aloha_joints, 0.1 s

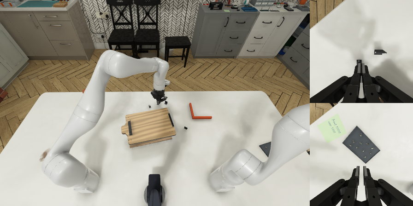R joints -52 24 16 109 -8 48 -49, 242 -685 911, 0 0 -100, -87 50 0, 9. L joints 32 59 -7 61 7 60 -7, 575 -35 798, 0 0 -100, -53 -85 0, 1. Camera -84 -1 1581, 63 -1 -77, -1 -100 0
[0.557, 1.030, -0.128, 1.069, 0.125, 1.049, -0.124, 0.01, -0.899, 0.412, 0.271, 1.910, -0.144, 0.837, -0.848, 0.11]

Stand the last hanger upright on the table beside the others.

[0.557, 1.033, -0.128, 1.070, 0.125, 1.046, -0.124, 0.17, -0.899, 0.412, 0.271, 1.910, -0.144, 0.838, -0.848, 0.11]
